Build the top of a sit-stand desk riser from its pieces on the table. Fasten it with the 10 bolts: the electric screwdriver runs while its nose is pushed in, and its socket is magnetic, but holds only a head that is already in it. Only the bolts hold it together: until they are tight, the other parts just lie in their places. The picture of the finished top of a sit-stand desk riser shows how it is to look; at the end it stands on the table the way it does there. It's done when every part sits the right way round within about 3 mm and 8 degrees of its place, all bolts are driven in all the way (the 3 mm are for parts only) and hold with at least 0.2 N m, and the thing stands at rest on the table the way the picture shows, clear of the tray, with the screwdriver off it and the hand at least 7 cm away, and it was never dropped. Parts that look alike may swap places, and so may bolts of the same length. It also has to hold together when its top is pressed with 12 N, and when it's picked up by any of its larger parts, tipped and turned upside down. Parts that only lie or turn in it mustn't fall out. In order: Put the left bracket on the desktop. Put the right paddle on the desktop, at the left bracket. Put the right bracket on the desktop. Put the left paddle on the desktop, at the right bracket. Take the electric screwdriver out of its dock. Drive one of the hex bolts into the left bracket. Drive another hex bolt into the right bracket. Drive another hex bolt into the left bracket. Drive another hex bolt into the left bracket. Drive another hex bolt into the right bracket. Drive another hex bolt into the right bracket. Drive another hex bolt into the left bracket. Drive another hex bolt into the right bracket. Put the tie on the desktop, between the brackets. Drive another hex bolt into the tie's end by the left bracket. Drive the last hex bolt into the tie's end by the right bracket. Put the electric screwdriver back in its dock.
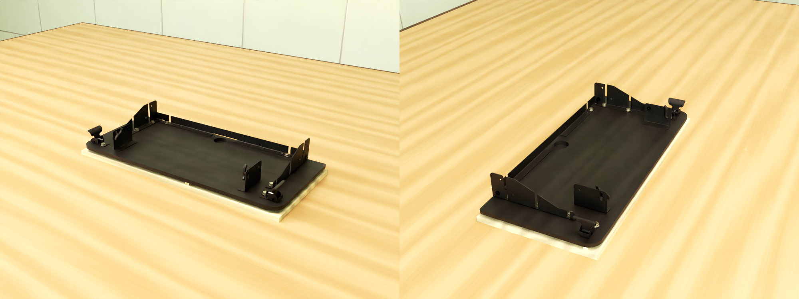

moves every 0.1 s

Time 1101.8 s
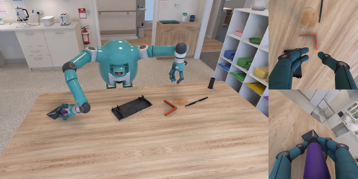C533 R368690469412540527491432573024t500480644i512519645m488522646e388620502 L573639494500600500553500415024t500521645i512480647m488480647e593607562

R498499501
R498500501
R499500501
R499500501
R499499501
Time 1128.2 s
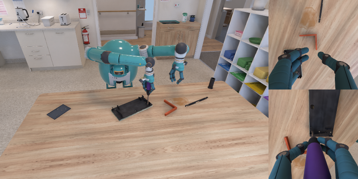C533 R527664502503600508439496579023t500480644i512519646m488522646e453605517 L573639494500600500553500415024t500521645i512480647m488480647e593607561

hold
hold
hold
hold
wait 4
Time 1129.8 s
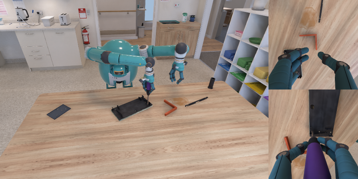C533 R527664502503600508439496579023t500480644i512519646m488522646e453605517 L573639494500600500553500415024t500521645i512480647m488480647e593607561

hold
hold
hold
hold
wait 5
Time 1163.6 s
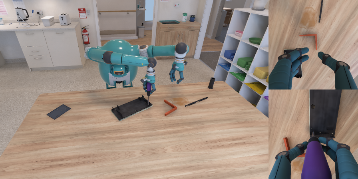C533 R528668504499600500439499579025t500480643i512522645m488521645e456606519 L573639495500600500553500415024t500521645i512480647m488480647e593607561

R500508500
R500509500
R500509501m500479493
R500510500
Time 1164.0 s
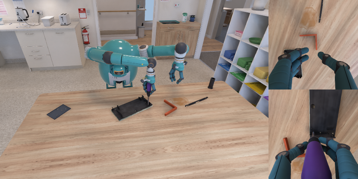C533 R528668504499600500439499579025t500480643i512522645m488521645e456606519 L573639495500600500553500415024t500521645i512480647m488480647e593607562

R500511500t500527487i500477492m500478492
hold
R500512500
hold
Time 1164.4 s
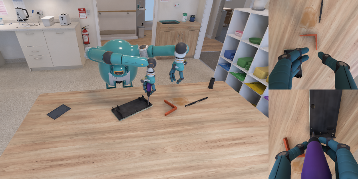C533 R528668504500600500439499579025t500480643i512522645m488521645e456607519 L573639495500600500553500415024t500521645i512480647m488480647e593607561

hold
hold
hold
R500512501
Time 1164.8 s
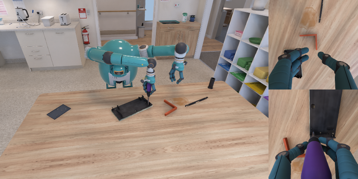C533 R528669504499600500439499579025t500480643i512522645m488521645e456607519 L573639495500600500553500415024t500521645i512480647m488480647e593607561

hold
hold
R500512500
hold
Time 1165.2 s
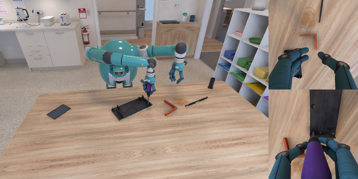C533 R529669504500600500439500579025t500480643i512522645m488521645e456607519 L573639495500600500553500415024t500521645i512480647m488480647e593607561

hold
hold
R500512500
hold
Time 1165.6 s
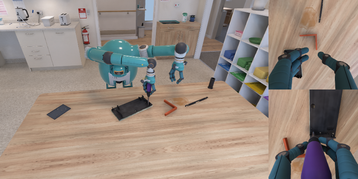C533 R529669504499600500439499579025t500480643i512522645m488521645e456607519 L573639495500600500553500415024t500521645i512480647m488480647e593607561

hold
R500512500
hold
R499512500
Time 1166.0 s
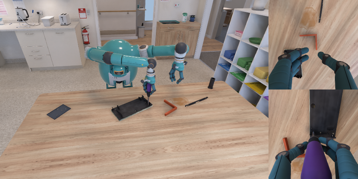C533 R529669504500600500439499579024t500480643i512522645m488521645e456607519 L573639495500600500553500415024t500521645i512480647m488480647e593607562

hold
hold
hold
hold
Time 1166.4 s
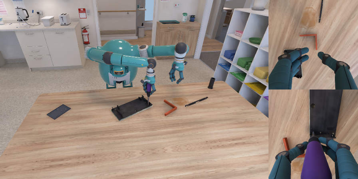C533 R529669504500600500439500579024t500480643i512522645m488521645e456607519 L573639495500600500553500415024t500521645i512480647m488480647e593607561

hold
hold
Re502572494
hold
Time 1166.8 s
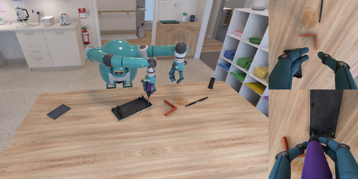C533 R529669505499600500436500577024t500480643i512522645m488520645e456611518 L573639495500600500553500415024t500521645i512480647m488480647e593607561

hold
hold
hold
hold
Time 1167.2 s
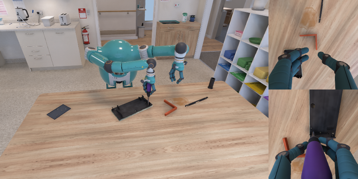C533 R529669504500600500439500579024t500480643i512522645m488520645e457623517 L573639495500600500553500415024t500521645i512480647m488480647e593607561

hold
hold
hold
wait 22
R500510499
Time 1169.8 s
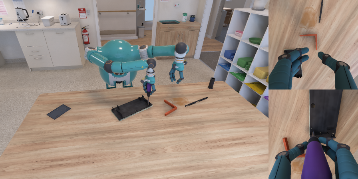C533 R529669504500600500439500579024t500480643i512522645m488520645e457623517 L573639495500600500553500415024t500521645i512480647m488480647e593607561

R500508499
R499505499
R499502499500500500500
R497500497502500498500
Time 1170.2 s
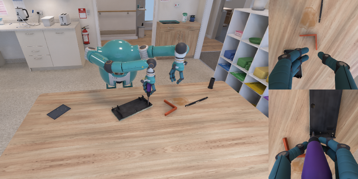C533 R529669504500600501439499579024t500480643i512522645m488521645e457623517 L573639495500600500553500415024t500521645i512480647m488480647e593607561

R493500495504500495500
R489501492506500492500
R486503490507500489500
R484505489509500488500
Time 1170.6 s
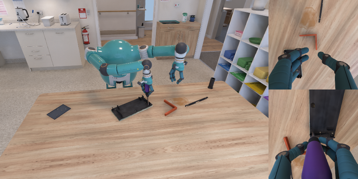C533 R525668501511599508438500579024t500480643i512522646m488521645e447627511 L573639495500600500553500415024t500521645i512480647m488480647e593607561

R483506488509500487500
R483507488509501486500
R484507489509501488500
R490504492506500493500
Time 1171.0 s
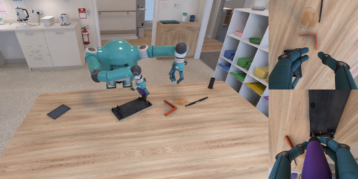C533 R518670497530593521439501579024t500480643i512522646m488521645e433637505 L573639495500600500553500415024t500521645i512480647m488480647e593607561

R496500497
R499495499i500477491
R499492499
R499492499
